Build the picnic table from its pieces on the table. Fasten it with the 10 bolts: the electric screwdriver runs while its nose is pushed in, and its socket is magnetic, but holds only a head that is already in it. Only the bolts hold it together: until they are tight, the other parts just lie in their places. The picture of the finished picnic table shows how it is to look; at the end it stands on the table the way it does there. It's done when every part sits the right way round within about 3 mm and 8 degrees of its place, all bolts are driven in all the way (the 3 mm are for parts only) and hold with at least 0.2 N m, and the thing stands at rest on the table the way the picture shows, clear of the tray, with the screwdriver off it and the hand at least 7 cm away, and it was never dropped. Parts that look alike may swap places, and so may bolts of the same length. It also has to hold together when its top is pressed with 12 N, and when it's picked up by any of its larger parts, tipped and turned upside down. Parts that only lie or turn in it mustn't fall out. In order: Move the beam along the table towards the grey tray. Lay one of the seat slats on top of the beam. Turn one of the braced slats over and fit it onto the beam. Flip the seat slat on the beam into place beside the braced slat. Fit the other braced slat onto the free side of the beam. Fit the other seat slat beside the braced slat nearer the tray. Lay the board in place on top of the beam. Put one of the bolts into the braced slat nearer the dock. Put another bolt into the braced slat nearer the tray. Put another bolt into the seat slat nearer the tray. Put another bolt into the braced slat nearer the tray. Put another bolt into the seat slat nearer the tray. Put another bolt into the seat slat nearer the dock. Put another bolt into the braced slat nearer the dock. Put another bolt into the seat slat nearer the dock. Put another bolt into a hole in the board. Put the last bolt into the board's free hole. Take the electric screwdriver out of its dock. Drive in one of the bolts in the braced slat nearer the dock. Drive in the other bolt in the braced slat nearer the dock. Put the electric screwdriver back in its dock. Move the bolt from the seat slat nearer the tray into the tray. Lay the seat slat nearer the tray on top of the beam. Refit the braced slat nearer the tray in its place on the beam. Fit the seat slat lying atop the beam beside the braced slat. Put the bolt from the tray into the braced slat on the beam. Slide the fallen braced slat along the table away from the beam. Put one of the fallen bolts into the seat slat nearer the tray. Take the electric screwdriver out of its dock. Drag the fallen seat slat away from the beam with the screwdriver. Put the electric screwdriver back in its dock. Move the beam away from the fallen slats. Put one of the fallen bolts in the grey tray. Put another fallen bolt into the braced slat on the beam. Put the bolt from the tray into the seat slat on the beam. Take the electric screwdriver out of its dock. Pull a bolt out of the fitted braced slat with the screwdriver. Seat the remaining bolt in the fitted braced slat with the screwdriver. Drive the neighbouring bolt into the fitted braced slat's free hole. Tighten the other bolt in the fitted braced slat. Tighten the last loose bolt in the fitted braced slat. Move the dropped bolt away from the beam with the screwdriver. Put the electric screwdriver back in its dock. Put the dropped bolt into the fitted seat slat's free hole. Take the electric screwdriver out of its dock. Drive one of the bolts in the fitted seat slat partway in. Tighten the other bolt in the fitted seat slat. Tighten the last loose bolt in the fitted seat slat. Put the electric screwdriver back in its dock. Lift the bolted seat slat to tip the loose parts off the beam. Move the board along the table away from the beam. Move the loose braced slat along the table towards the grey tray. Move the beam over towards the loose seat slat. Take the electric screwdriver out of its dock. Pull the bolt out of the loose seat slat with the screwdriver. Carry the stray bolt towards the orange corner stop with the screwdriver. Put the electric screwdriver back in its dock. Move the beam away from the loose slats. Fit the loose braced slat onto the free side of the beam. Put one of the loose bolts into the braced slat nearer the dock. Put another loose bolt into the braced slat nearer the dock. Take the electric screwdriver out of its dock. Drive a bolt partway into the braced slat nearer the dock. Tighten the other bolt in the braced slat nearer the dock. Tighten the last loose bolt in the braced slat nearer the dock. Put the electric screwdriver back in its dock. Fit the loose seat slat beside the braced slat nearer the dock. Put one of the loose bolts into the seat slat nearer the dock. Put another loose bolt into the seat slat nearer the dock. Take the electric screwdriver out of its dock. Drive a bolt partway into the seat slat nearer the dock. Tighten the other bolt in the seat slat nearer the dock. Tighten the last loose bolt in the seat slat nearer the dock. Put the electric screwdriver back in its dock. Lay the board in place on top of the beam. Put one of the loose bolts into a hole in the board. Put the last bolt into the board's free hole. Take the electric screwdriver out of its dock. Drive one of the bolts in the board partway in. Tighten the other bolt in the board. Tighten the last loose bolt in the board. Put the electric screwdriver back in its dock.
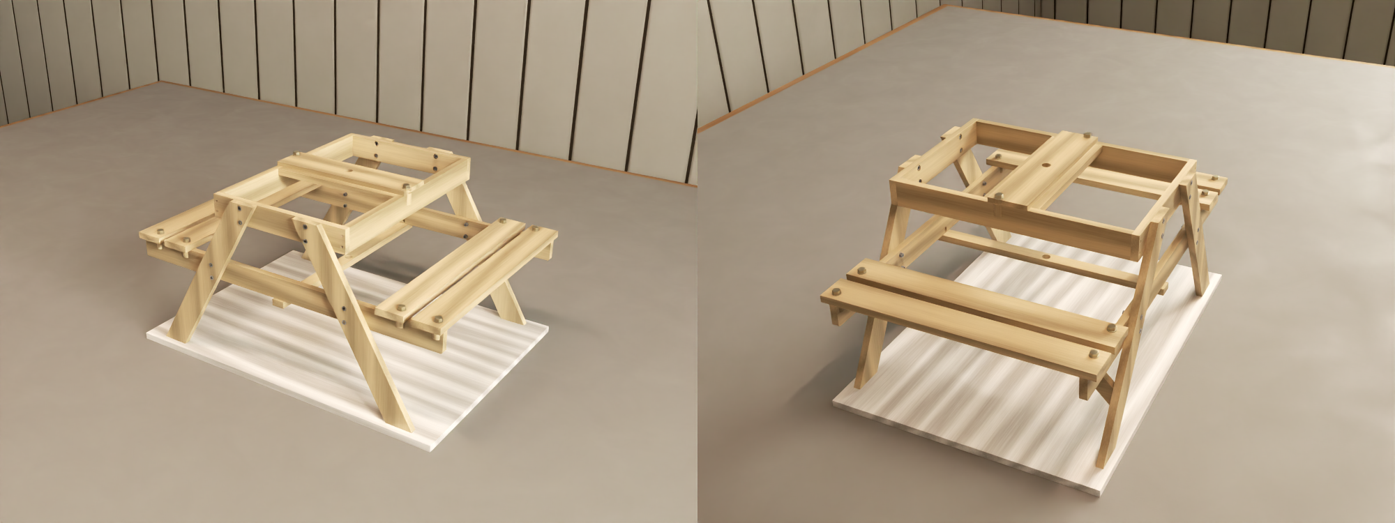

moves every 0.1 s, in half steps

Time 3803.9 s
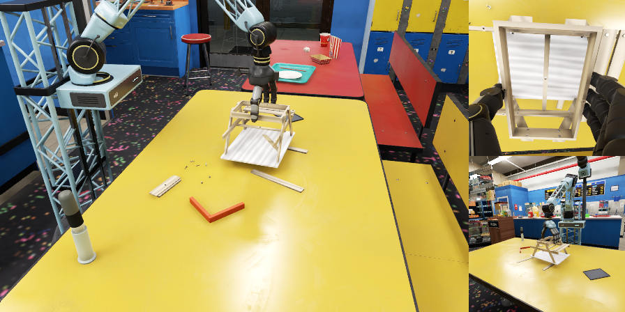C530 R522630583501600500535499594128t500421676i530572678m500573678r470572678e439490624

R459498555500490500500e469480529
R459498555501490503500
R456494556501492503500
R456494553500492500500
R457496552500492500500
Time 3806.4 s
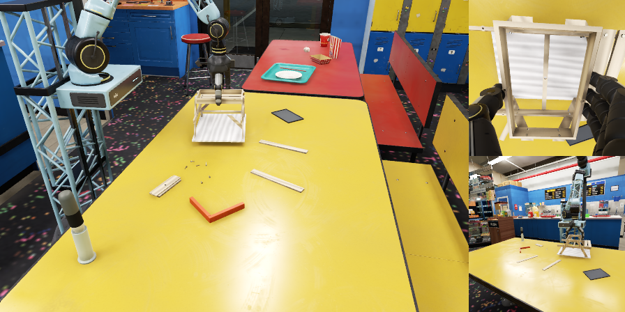C530 R482634636499600500505500600128t500421676i530572678m500572679r470572678e410475642

hold
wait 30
R501498498
R501500498i500494501
R500504500
R499508502503500499500
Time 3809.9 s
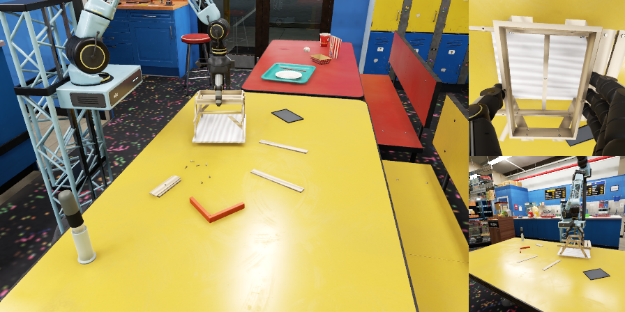C530 R482635636499600500505500600128t500421676i530572678m500572679r470572678e411475642

R502510501
R501508498t500509501
R500504500502500501500
hold
Rt500510502m500496500
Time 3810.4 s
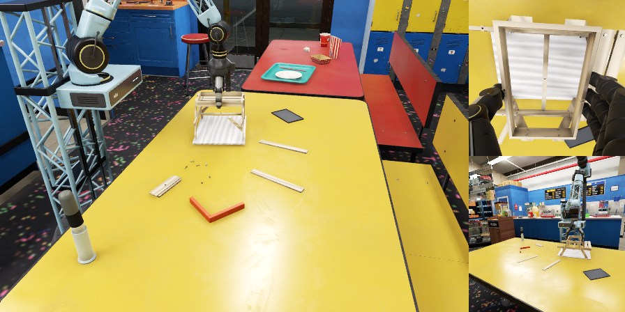C530 R482637636499600502505498600128t500420676i530572678m500572679r470572678e413476641

hold
hold
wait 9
R498500499
hold
R501500498
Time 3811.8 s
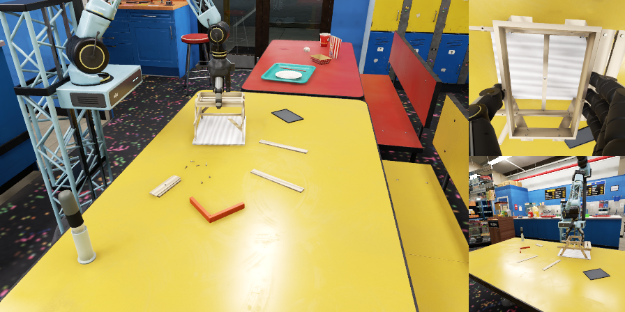C530 R482638636499600502505498600128t500420676i530572678m500572678r470572678e413476641

R501500498
R500500500502500501500
R498500499
R500500500
R500500500
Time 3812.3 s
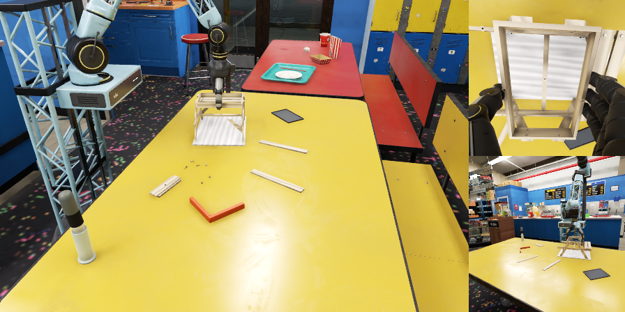C530 R482639636499600503505498600128t500421676i530572678m500572678r470572678e414476641

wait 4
Ri500495501
hold
hold
hold
Rt500509502
R500500500t500504501i500498500m500498500r500497500
Rt500499500i500501500m500501500r500501500
hold
Ri500501500m500501500r500501500
Rt500499500i500501500m500501500r500501500
Rt500499500i500502500m500502500r500502500
Rt500495500i500505500m500506500r500506500
Rt500494500i500509500m500509500r500509500
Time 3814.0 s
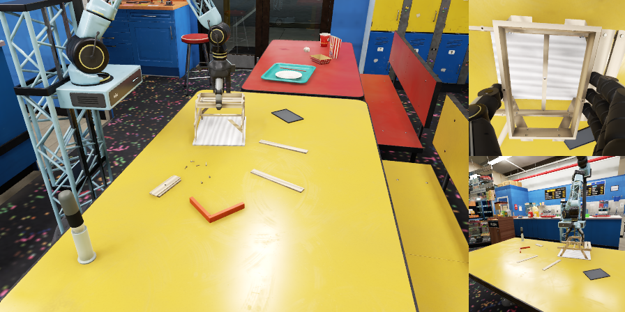C530 R482639636499600503505497600135t500417676i530575679m500576678r470576678e415477641

Rt500496501i500510500m500509500r500511500
Rt500494500i500509500m500508500r500508500
Rt500496500i500506500m500506500r500505500
hold
Rr500501500
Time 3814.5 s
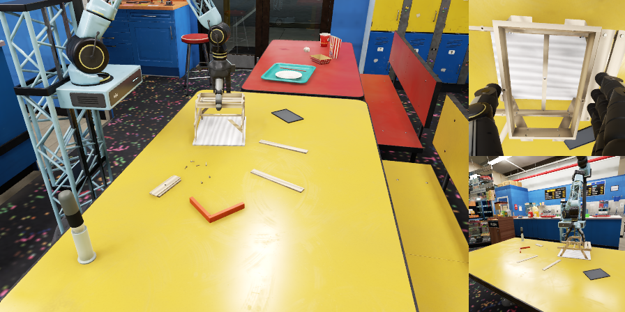C530 R482639636499600503505497600152t500409676i530589678m500589678r470588678e415477641

hold
R498496499
R498490499
R498478499
R500468500
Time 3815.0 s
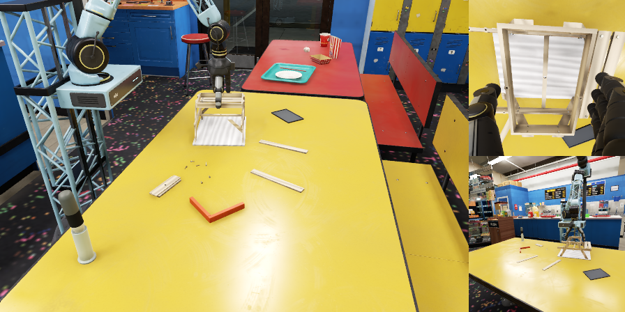C530 R482635636499600503505497600152t500409676i530589678m500589678r470588678e413475640

R500460500
R500458500
R500464500
R500474500
R502488501
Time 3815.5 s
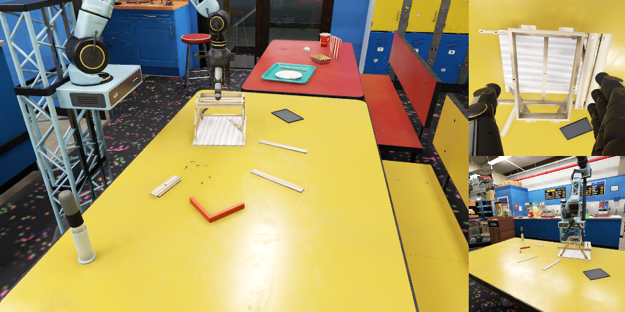C530 R482626636499600503505497600152t500409676i530589678m500589678r470588678e406471638

R502496501
hold
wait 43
Ri500504498r500504499
Ri500515493m500501500r500516493
Rt500499500i500527485r500524488
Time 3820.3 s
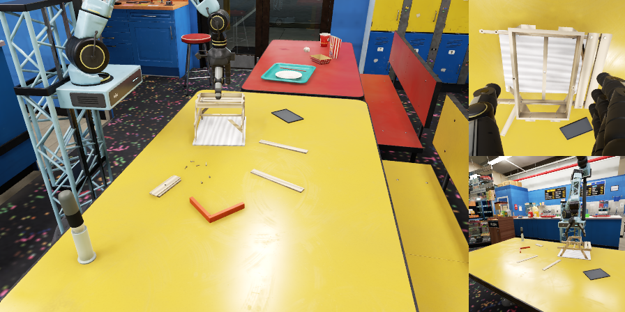C530 R482626636499600503505497600152t500409676i530593676m500589678r470593676e406471638

Rm500502500r500525486
Rt500499500i500522485r500520487
Rr500513490
Rr500508493
hold
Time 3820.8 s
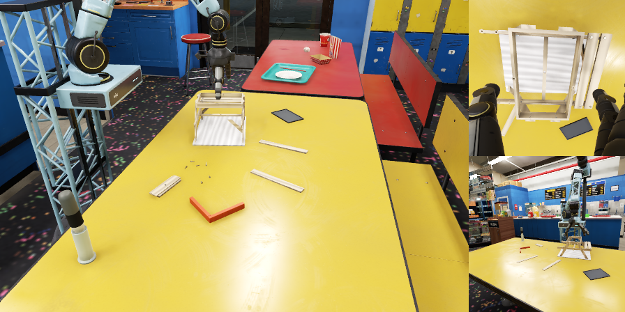C530 R482626636499600503505497600152t500407675i530623658m500591678r470623659e406471638

Rr500502498
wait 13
Rt500501500m500499500
R504500497t500505500m500495500
R512500495500502500500t500508500m500492500
R523502492500504500500t500510500m500490500
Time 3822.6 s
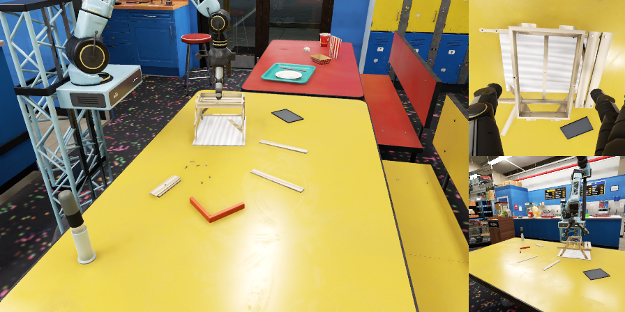C530 R483626636499600503506497600150t500412676i530624657m500586678r470625657e406471638

R531504489498504499500t500511500m500490500e518512512
R542504486498506499500t500510500m500490500
R550504483499508497500t500508500m500490500
R554506479499508497500t500506500m500489500
R555508477498508499500t500505500m500489500
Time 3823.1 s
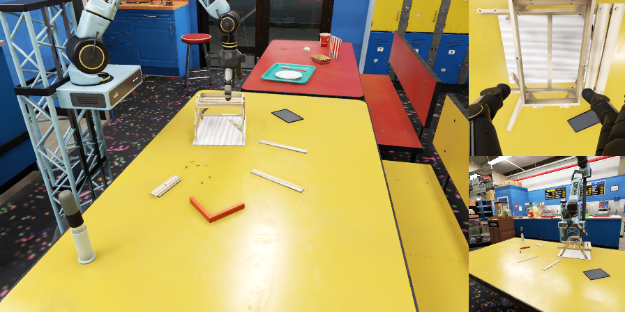C530 R495627631500600502512498599120t500426676i530624657m500570678r470625657e414476640

R557510478498508499500t500506500m500489500e540526510
R556512476499508497500t500507500m500489500
R554512475499508497500t500508499m500488500
R553514474501510498500t500508499m500488500
R553518474501510498500t500509500m500488497
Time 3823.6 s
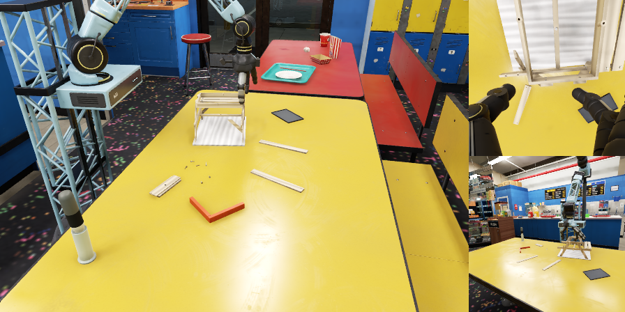C530 R510631625500600501520499598094t500435676i530624657m500552678r470625657e426484640

R548520474499508497500t500509500m500489491e540530501
R545520474499508497500t500509500m500489487
R544522473501508498500t500509500m500490485
R543526471501508498500t500509499m500490490
R542528473501508498500t500510495m500490495
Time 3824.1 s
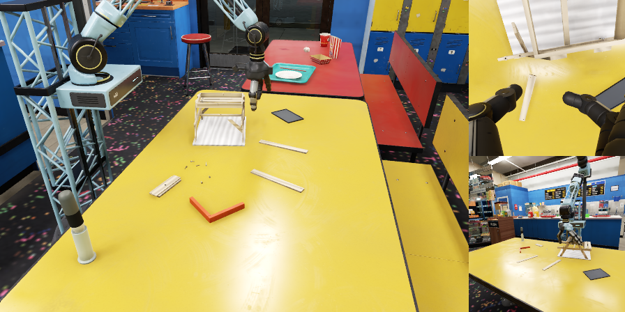C530 R523637618501600501528499596063t500447676i530624657m500534661r470625657e437492639

R542528473501508498500t500511490m500491499e538536493
R539528469501506498500t500511486m500495500
R538528468501506498500t500511486m500496500
R536530467501508498500t500510491m500498500
R533534468503508499500t500508496
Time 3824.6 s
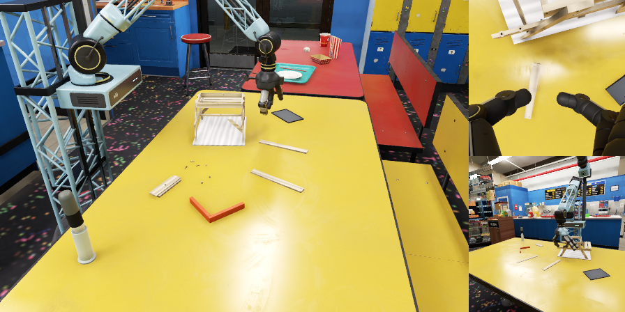C530 R533645609501600502535498594036t500465659i530624657m500525660r470625657e447502636

R532534470503508499500t500506499
R533534468501508498500t500505500
R530536469501508498500t500501501
R530540469501506498500t500503500e534540484
R530542469501506498500t500502500
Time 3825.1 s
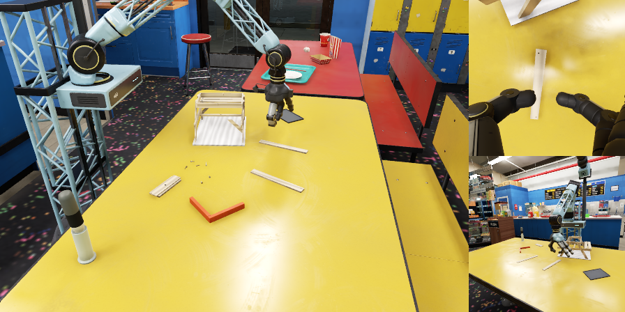C530 R542655601502600503541497591030t500471658i530624657m500524660r470625657e457512630

R528544469503508499500
R526544469503508499500
R522540471501506498500
R518538480501504498500
R509530487
